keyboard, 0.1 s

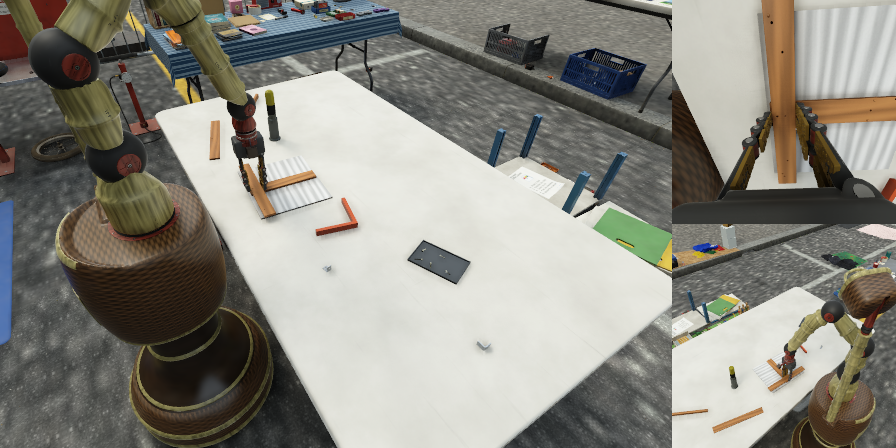R -277 775 1051, 0 100 0, 91 0 43, 38. Base. Camera 814, 0 68 74, 100 1 0

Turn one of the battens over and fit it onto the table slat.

> z15
